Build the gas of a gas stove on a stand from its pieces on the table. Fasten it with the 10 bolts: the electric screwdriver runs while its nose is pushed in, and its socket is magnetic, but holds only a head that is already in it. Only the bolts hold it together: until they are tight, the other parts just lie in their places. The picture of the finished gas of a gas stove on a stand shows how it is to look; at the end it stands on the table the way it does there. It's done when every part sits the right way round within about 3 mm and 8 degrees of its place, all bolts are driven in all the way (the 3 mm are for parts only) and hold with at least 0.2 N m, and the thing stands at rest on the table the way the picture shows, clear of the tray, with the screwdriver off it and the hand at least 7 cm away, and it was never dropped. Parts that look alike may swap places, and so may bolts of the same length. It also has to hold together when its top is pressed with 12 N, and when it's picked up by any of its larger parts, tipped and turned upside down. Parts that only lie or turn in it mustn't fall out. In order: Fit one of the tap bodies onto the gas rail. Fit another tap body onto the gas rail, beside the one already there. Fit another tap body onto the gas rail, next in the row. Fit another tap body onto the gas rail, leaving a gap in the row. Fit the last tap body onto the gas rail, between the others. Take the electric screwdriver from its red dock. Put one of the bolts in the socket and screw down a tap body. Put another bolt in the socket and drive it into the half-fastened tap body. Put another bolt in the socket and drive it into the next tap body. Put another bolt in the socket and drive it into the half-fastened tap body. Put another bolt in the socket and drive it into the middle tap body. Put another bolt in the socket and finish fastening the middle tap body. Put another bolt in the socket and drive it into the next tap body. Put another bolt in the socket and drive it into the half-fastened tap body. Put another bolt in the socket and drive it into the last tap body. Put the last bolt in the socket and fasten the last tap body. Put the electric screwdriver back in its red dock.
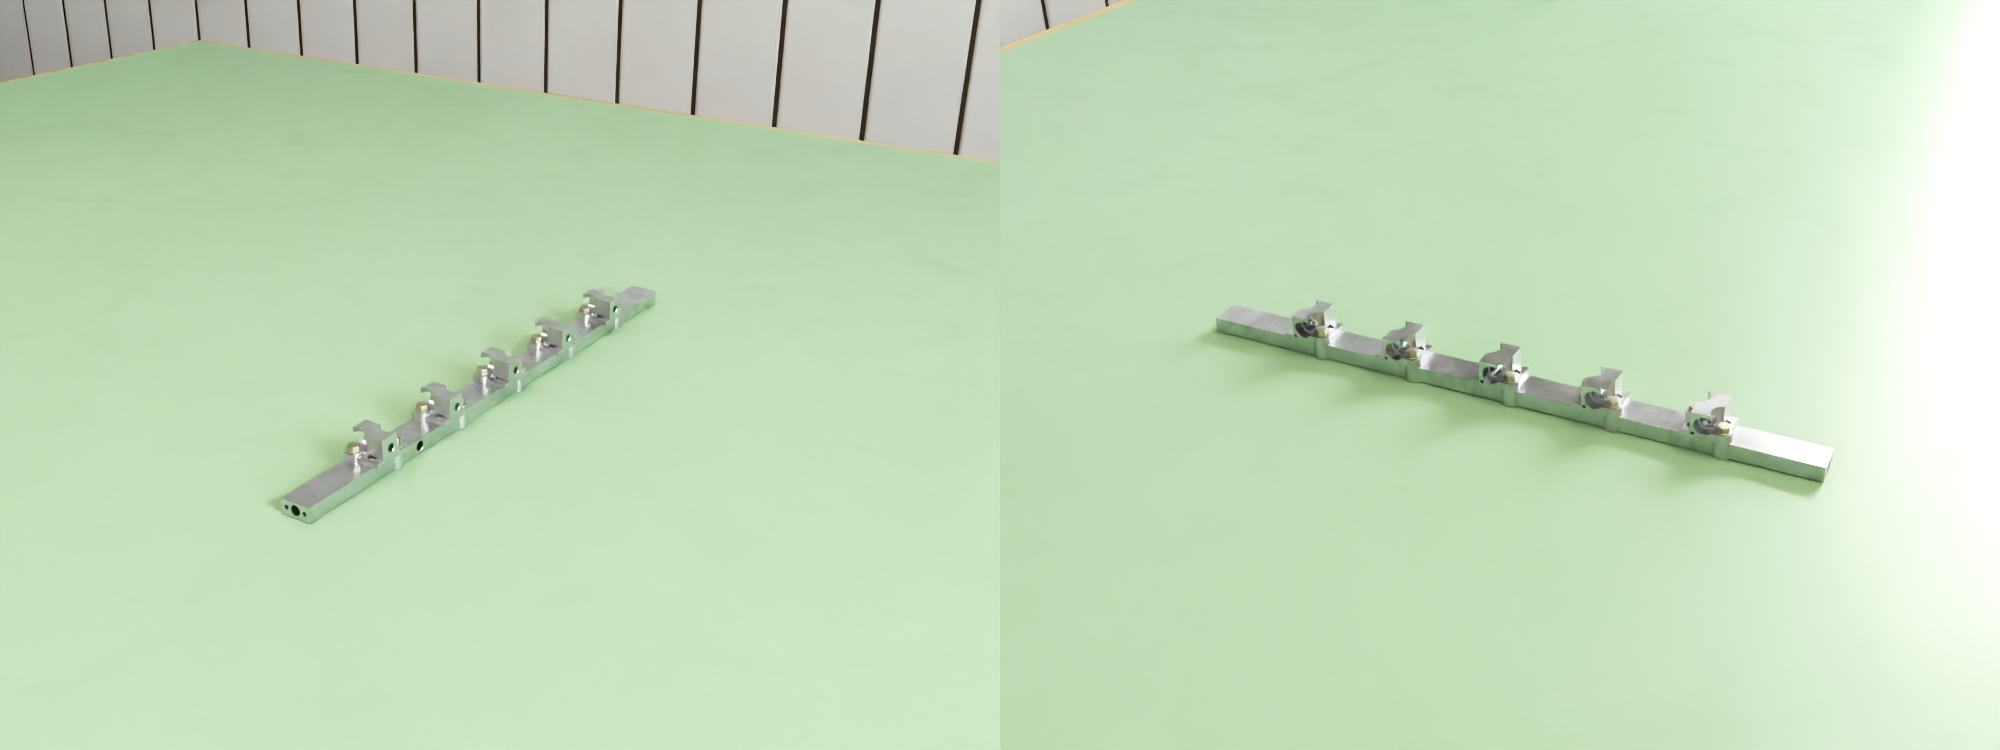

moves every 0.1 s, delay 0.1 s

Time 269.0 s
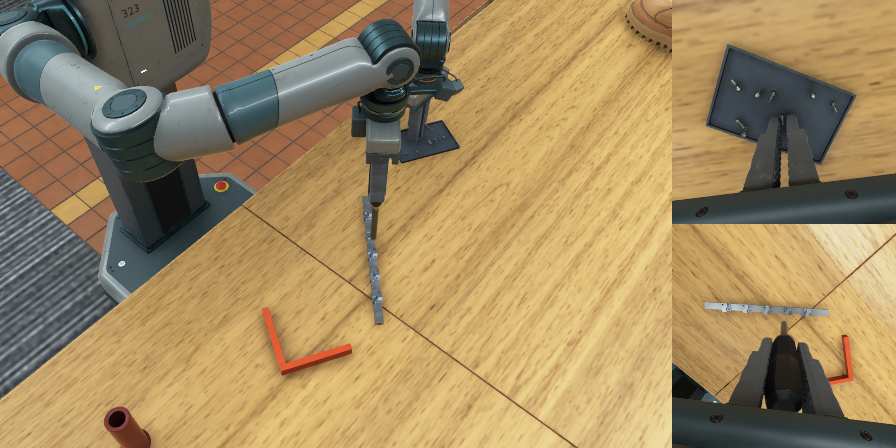C553 R517692413500600499498499400029e435640392 L546755508500600500435500424008e543665590

hold
hold
hold
hold
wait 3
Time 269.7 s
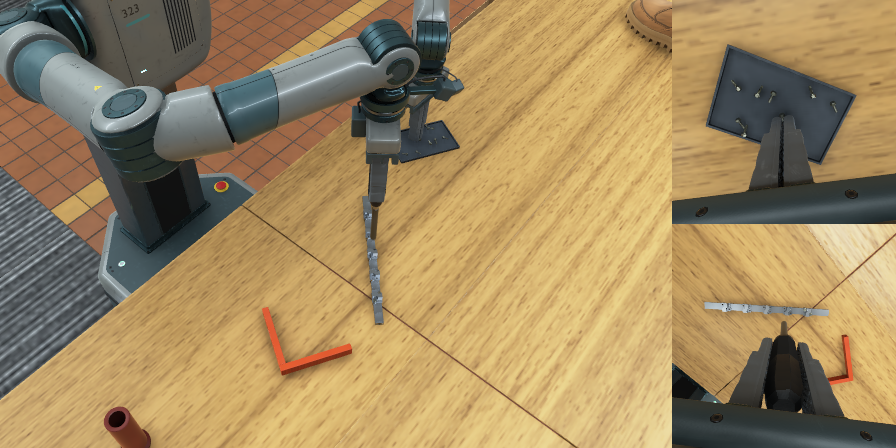C553 R517692413500600499498499400029e435640392 L546755508499600500435500424002e543665590

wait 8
R496496502 L499497500
R493493505 L499494500e501495498
R486486510 L498487500
R479480515 L497480499499501500500
R475475519 L494475494497504501500
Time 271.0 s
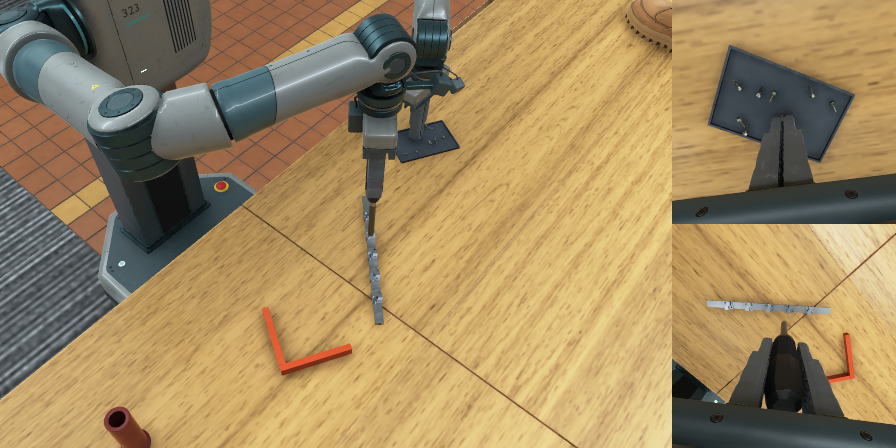C553 R515691414500600499498499400029e434639391 L546753508499600500435500424002e543664590

R474473520 L492473486494507503500
R478475519e490480500 L487474475489512506500
R482481515e491479501 L483478464484518509500
R487487510 L479482455479522510500
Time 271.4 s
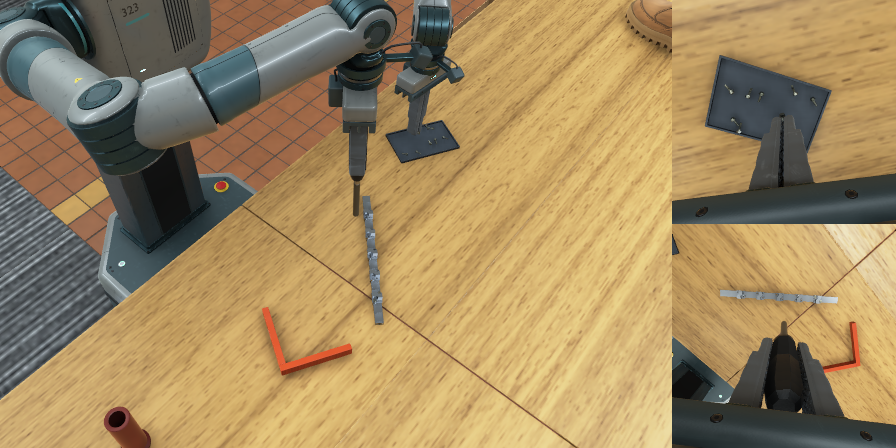C553 R508683420501600499498499400029e431634389 L543745503496600494429493429002e543661591

L476484449476525510500
L473484445473526509500
L472483442470527508500e502515493
Re501500502 L472482441469526507500
